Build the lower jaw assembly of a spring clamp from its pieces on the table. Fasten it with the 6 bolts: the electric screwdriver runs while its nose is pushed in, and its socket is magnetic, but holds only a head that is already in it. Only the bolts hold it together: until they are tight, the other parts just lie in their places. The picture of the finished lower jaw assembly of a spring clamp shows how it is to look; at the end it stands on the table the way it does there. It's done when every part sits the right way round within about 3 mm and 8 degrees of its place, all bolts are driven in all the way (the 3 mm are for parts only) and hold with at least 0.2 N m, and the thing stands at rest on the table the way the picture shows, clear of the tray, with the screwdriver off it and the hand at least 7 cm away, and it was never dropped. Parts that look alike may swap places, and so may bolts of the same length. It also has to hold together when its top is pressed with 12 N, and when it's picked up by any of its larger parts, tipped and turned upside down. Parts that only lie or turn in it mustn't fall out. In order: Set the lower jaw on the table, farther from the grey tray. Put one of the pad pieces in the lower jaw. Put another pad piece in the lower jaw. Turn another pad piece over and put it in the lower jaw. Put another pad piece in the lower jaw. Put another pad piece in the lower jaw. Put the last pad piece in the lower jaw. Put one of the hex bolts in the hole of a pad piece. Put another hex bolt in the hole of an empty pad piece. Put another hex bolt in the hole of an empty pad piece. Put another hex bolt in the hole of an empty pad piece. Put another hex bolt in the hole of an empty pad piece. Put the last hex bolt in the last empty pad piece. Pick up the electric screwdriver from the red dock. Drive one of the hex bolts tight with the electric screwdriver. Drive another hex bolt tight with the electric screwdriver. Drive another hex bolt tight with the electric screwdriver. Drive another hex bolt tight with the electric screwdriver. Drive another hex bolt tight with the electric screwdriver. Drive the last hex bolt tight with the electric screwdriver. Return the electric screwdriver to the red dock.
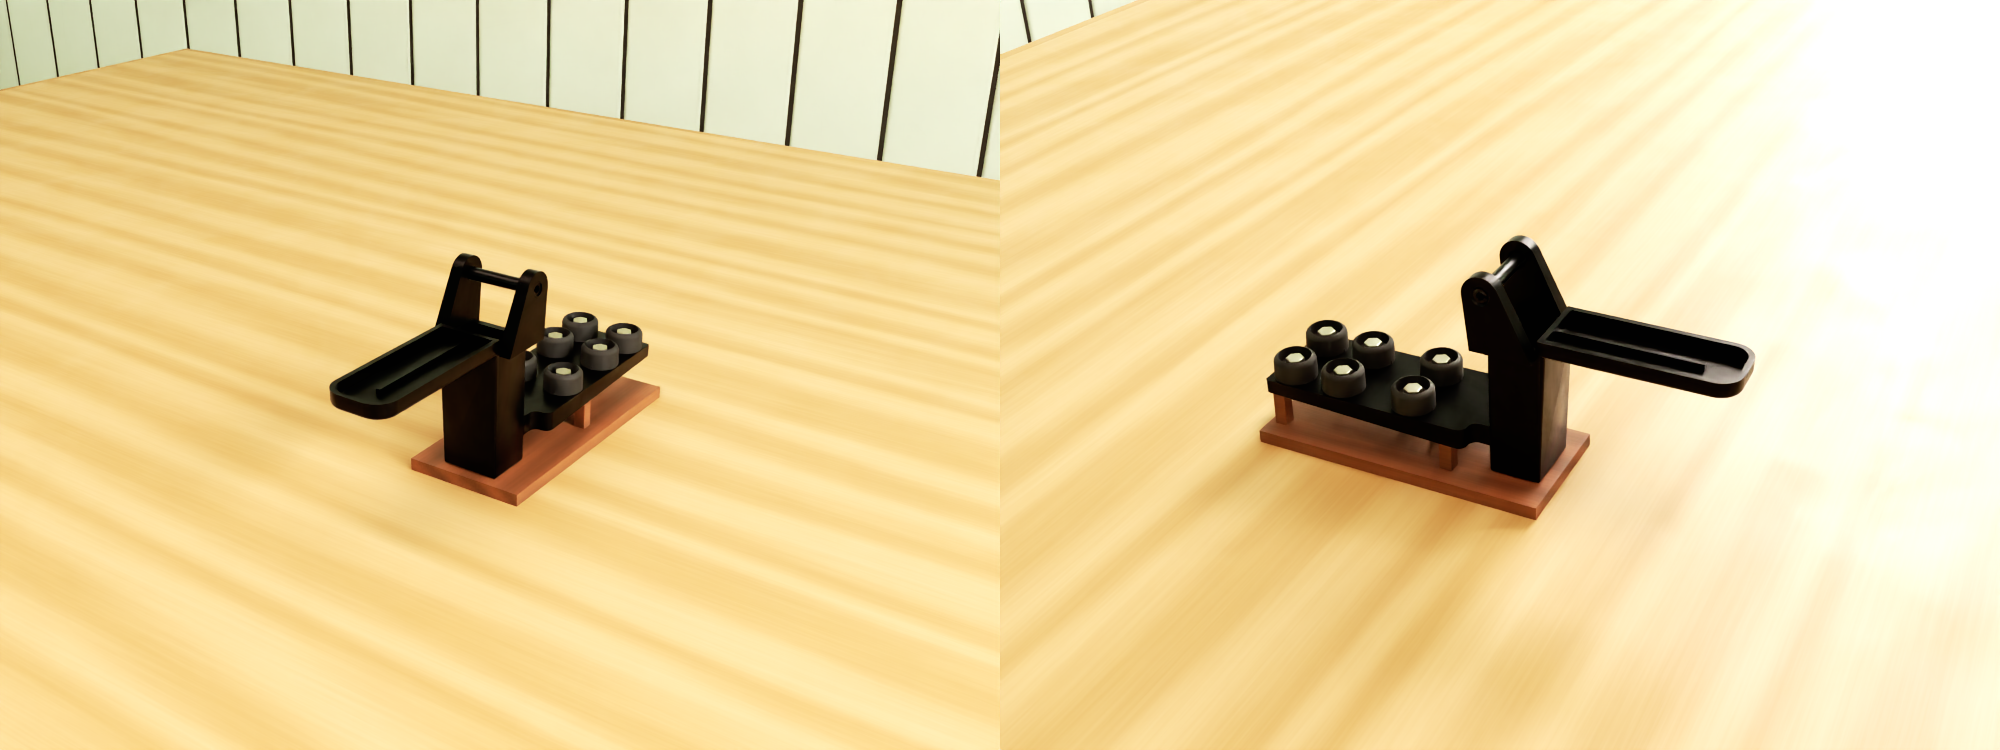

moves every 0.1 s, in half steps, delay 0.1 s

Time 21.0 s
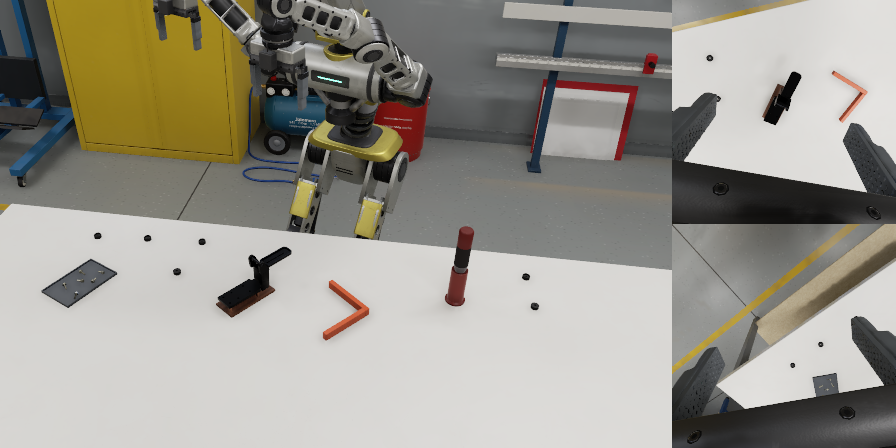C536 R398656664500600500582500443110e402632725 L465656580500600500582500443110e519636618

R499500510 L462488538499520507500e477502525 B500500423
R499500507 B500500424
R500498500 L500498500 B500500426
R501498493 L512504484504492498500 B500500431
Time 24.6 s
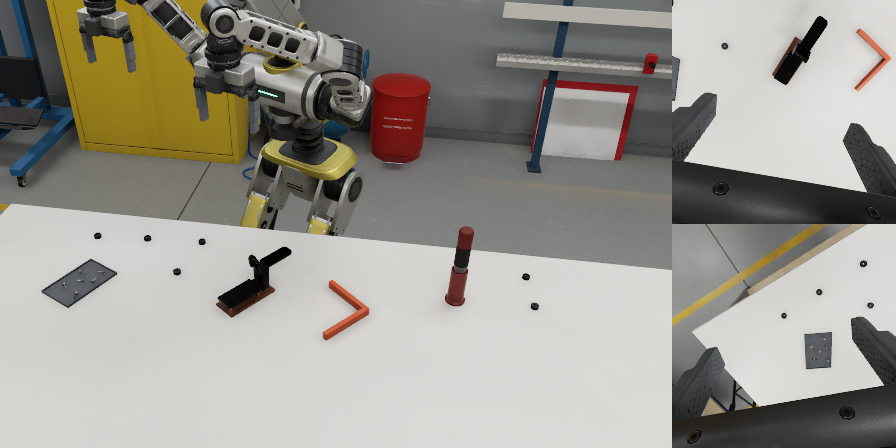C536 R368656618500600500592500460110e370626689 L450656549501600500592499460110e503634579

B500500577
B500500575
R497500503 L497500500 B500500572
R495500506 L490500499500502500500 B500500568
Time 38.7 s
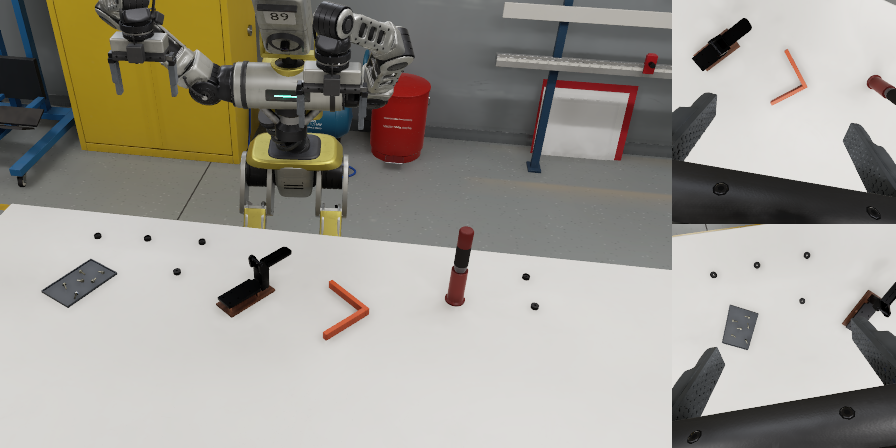C536 R396656584500600500600500497110e368629644 L498656550500600500600500498110e532635604

L489526498500478500473
L480542498500462500500
L473558497500446500500
L464574494500434500500
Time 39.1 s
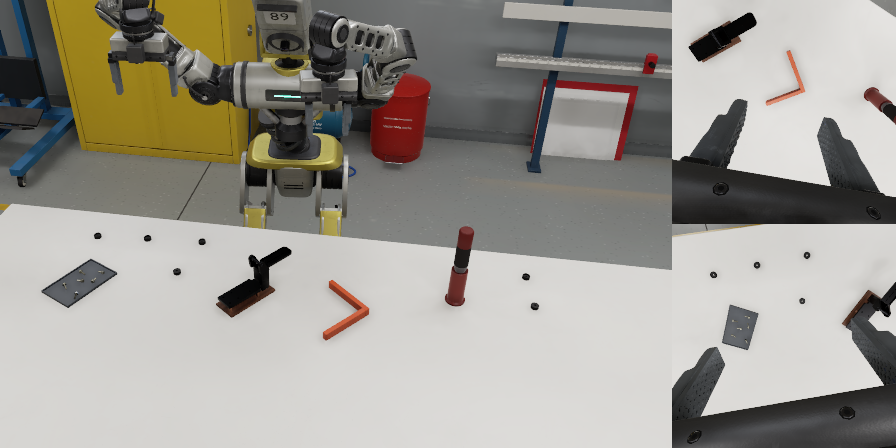C536 R396656584500600500600500497110e368629644 L495662550500600500599500515062e534636603

L457582493500428500500
L452580493501424501500e485510489
L450580492501424501500
L452582493500424500500
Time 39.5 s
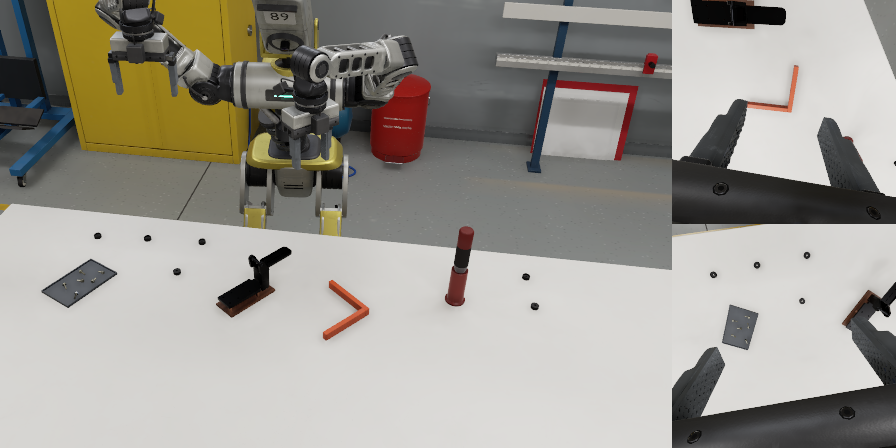C536 R396656584500600500600500497110e368628644 L486679549500600501577500564062e533639601

L452584493499424501500
L452584493499424501500
L452584493500424500500
L453584494500422500500e454520487
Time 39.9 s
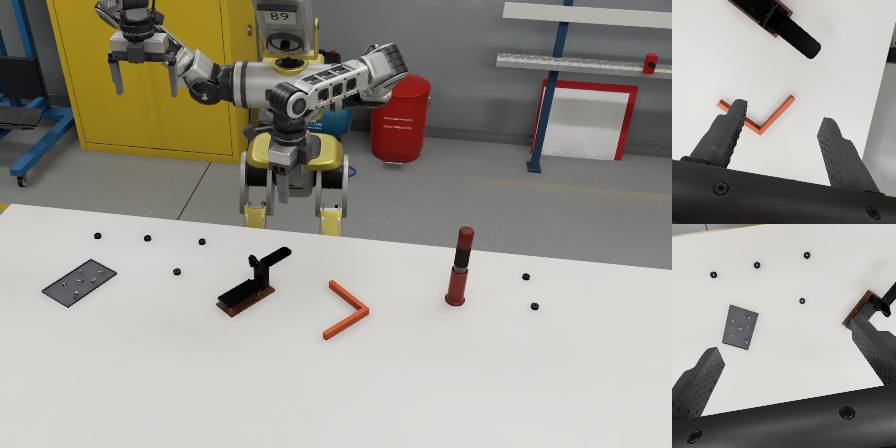C536 R396656584500600500600500497110e368628644 L475698547500600500529500596062e527643597

L452584496500422500500
L455584496499424499500
L457584493497428500500e464546483
L463578493499434501500e475556480
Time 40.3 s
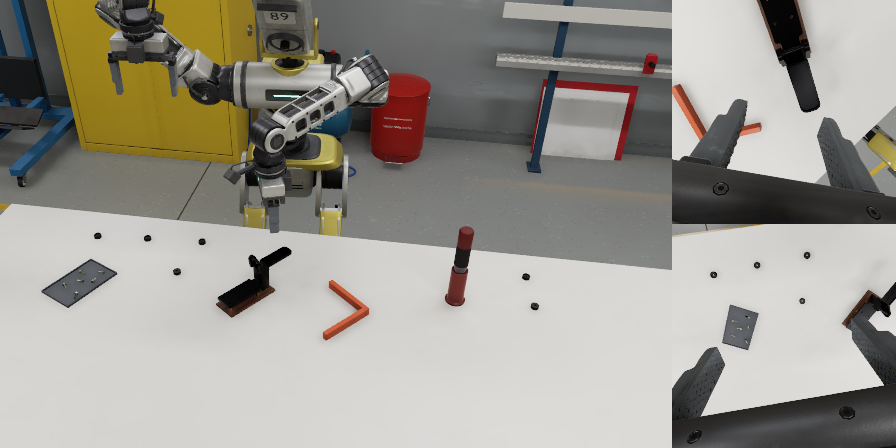C536 R396656584500600500600500497110e368628644 L464717546500600501471500596062e516649594

L469568495500442500500
L476554499500458500500e480536489
L482540502499474501500
L490526502499486501500e498520493
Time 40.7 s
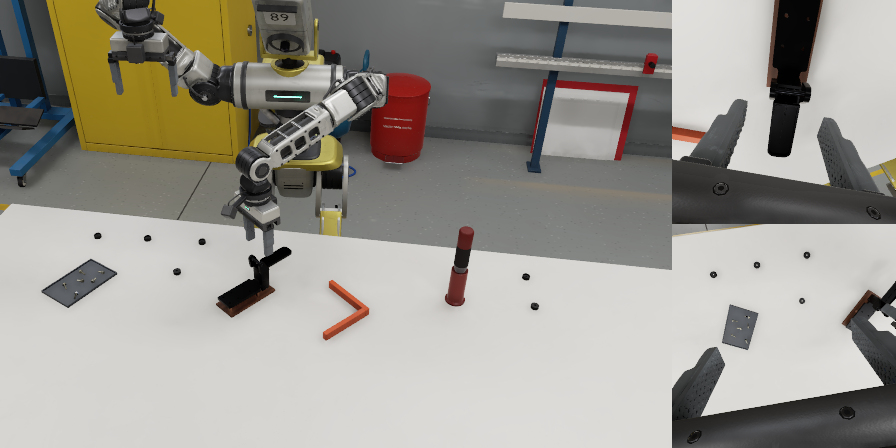C536 R396656584500600500600500497110e368629644 L457733545500600500433500575062e510660591

L497514500
hold
hold
hold
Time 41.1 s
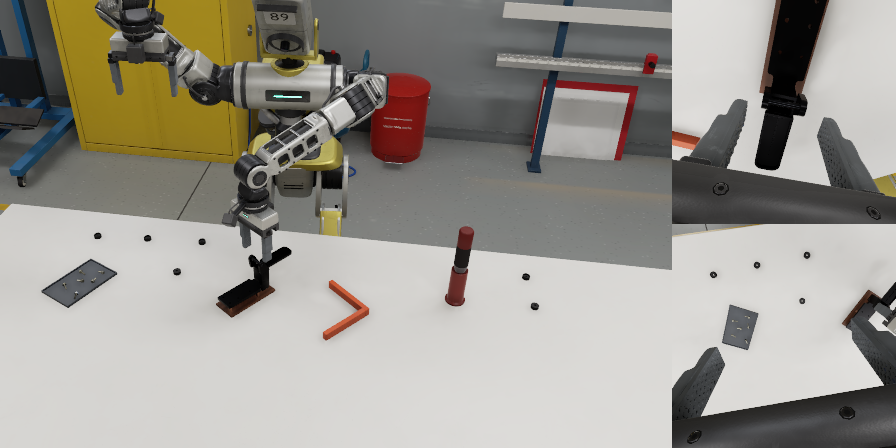C536 R396656584500600500600500497110e368629644 L456736545500600500429500570062e510663590

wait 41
L500504500
L501510501
L503520500
L501528499
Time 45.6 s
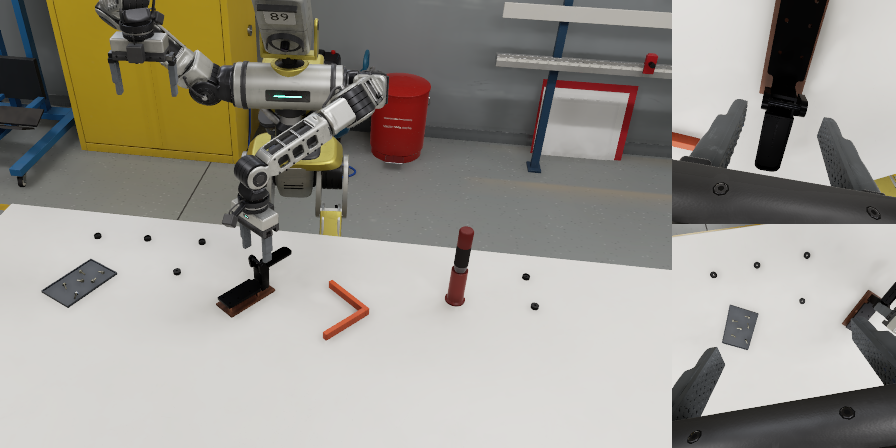C536 R396656584500600500600500497110e368629644 L456737545500600500429500571062e510663590

L501534499
L500534500
L500528500
L500520500
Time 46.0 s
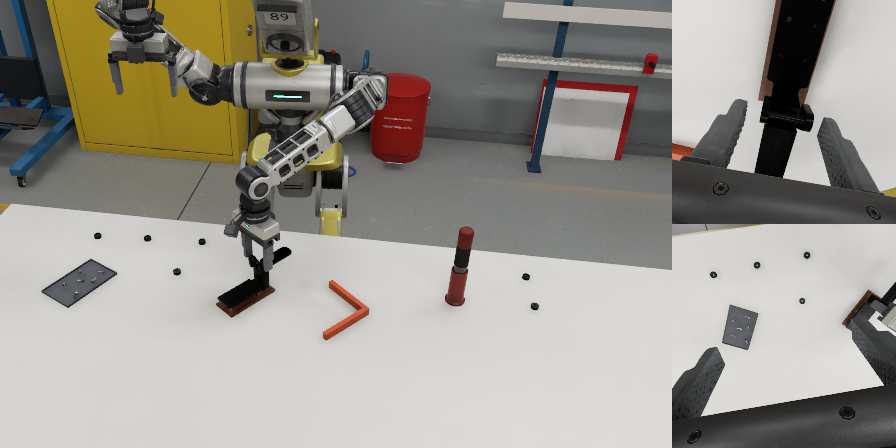C536 R396656584500600500600500497110e368629644 L457744545500600500429500570062e510667589

L500510500
hold
hold
L500500500501500499463
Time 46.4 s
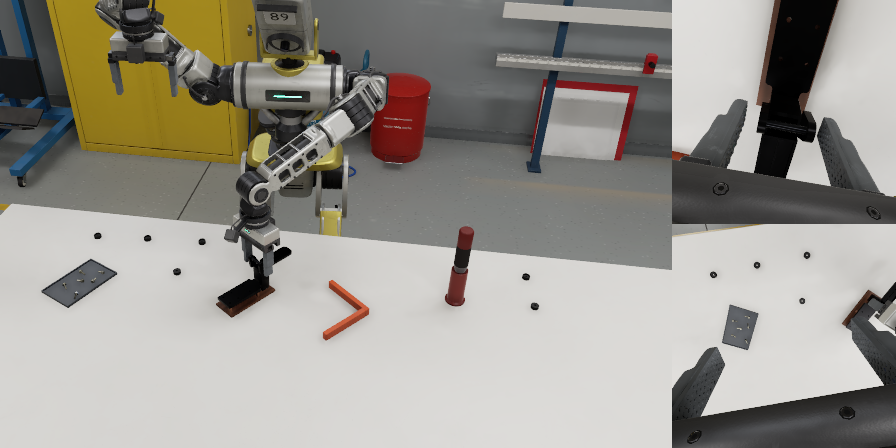C536 R396656584500600500600500497110e368629644 L457747545500600500429500570062e509669589

hold
L500500500500500500500
hold
hold
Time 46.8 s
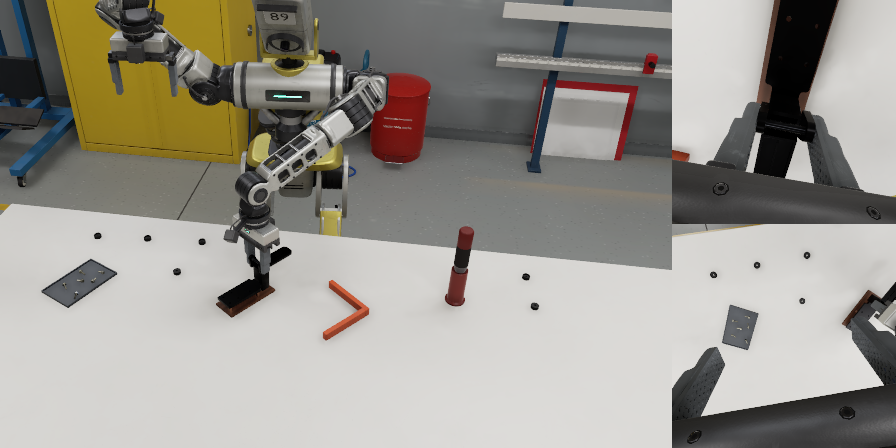C536 R396656584500600500600500497110e368629644 L457747545500600500429500570041e509669589

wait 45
L500496500
L499490501
L501480501
L506472503500504500500
L519472509500512500500
